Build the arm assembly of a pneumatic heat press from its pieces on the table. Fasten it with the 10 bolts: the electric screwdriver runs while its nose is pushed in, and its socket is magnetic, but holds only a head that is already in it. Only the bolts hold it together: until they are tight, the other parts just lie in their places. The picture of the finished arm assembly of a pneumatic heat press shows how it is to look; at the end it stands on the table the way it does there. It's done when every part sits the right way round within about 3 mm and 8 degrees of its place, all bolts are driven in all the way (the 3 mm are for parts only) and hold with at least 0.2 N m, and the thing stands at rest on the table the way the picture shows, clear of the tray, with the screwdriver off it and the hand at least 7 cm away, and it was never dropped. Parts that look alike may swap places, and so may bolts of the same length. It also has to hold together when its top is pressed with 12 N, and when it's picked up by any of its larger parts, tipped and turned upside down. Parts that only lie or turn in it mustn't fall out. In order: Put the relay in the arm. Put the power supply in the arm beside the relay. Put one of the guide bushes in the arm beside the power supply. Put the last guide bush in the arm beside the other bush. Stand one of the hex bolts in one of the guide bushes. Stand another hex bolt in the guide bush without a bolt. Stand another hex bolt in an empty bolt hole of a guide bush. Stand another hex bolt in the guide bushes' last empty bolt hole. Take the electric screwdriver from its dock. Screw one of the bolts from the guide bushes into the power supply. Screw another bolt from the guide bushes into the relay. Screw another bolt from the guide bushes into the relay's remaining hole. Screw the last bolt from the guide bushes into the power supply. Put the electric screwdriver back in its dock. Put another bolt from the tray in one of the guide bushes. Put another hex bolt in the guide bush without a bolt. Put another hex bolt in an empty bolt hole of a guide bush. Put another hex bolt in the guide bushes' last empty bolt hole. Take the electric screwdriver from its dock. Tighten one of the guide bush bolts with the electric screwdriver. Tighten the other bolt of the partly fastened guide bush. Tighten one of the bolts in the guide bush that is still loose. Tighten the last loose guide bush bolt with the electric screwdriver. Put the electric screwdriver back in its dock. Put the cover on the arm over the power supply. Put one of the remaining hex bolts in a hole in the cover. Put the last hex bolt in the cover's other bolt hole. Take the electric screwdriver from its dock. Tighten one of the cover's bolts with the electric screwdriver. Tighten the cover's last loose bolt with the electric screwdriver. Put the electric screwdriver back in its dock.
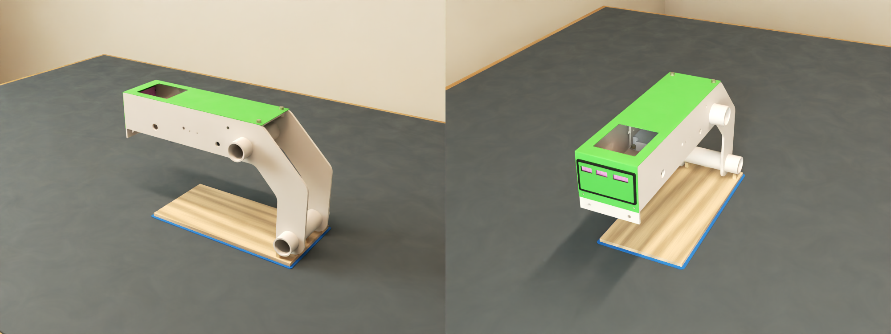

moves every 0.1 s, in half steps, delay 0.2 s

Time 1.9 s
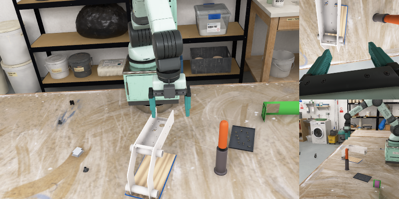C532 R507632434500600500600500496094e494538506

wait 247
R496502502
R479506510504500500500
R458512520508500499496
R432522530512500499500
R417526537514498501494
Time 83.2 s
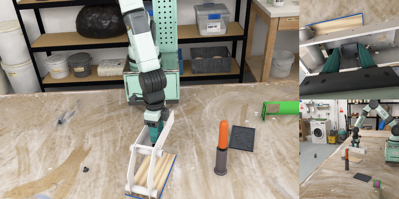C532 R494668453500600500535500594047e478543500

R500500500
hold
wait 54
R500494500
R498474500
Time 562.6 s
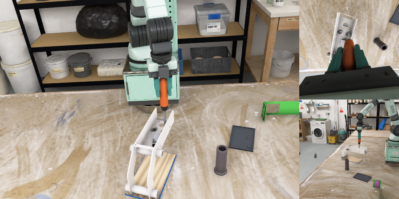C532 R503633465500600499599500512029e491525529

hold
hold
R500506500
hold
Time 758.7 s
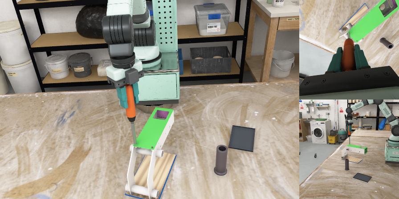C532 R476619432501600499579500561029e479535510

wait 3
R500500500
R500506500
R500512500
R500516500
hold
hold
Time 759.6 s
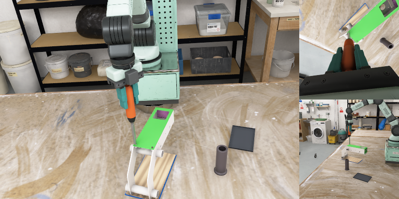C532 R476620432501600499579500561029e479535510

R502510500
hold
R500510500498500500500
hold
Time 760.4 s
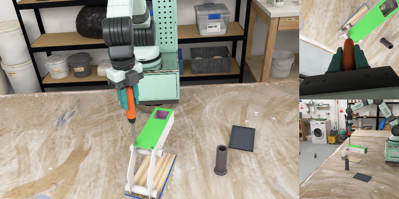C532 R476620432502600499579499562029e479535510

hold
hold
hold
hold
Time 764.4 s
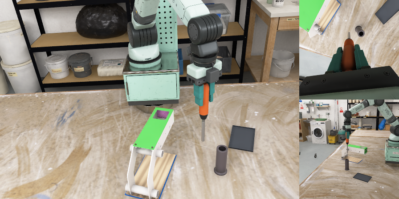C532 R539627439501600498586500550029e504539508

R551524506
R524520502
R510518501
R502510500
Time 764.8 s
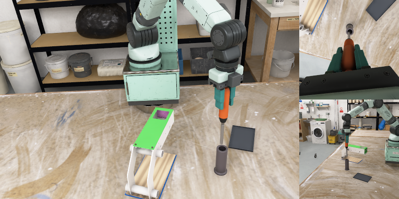C532 R551633440501600498587500549029e511543505

R500504500
R498500500
hold
hold
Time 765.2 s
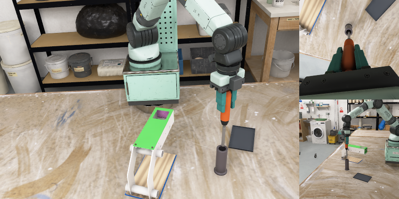C532 R551634440501600498587500549029e511544505

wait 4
R500500500
R500512500
R500528502
R500546500
R500562500
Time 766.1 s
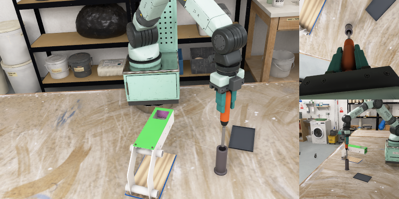C532 R551636440501600498587500549029e511545504

R500572500
R500572500
R500560500
R500548502
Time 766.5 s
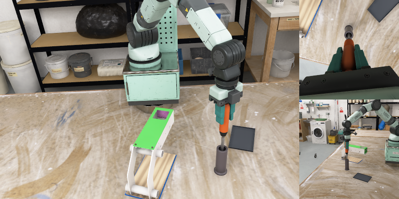C532 R551650440501600498587500549029e513550500

R500532500
R500520500
R498510498
R498504498
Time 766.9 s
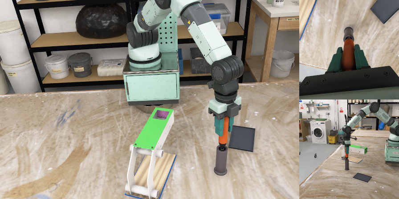C532 R551660440501600498587500549029e515554497

hold
R502500500
hold
hold
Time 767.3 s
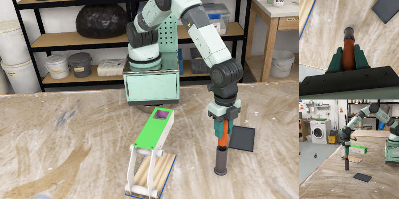C532 R551661440501600498587500549029e515554497

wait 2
R500500500
R500504500
R498506500
R498508500
R500506500
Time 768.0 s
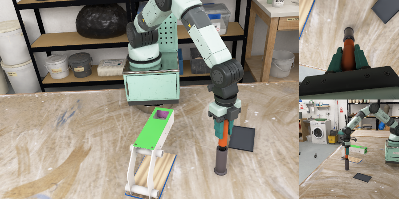C532 R551662440501600498587500549029e515555496

R500504500
R500504500
R500504500
R500504500
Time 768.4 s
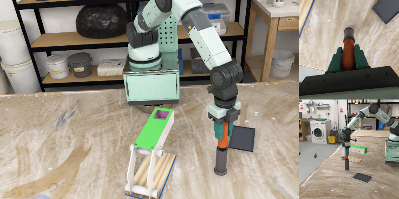C532 R551663440501600498587500549029e515555496

hold
R500498500
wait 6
R500500500500500500515
hold
hold
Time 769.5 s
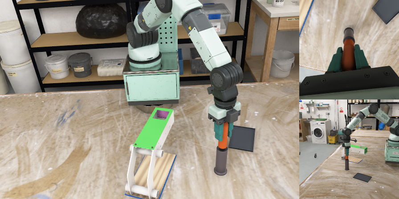C532 R551664440502600498587499549029e515556496

hold
hold
hold
R498492500500502500503
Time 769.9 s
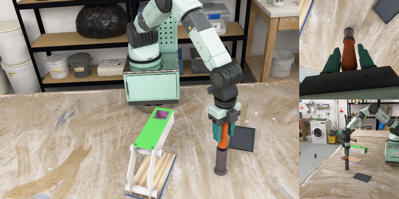C532 R551664440502600498587499549044e515556496

R498474502
R500450500500500500506
R502428500
R500422500500500500503
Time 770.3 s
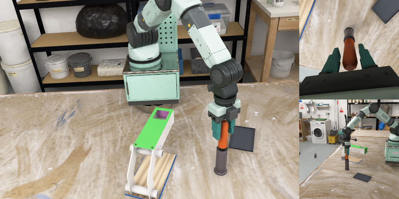C532 R551658440502600498588499548053e514553498

R498432500
R498456500
hold
R500494500
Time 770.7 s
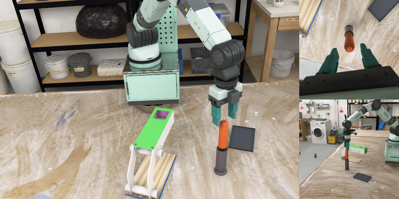C532 R551644440502600498588500548056e512547502

hold
R500500500
hold
hold
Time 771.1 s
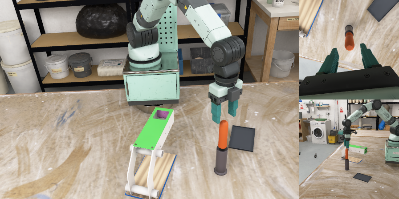C532 R551644440502600498588499548056e512547502

hold
hold
hold
hold
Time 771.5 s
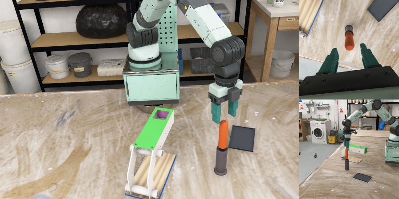C532 R551644440502600498588499548056e512547502

hold
hold
hold
hold
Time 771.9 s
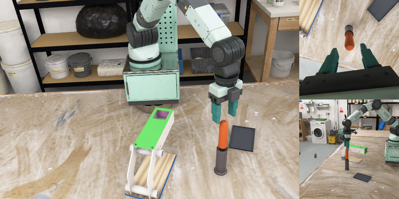C532 R551644440502600498588499548056e512547502

done
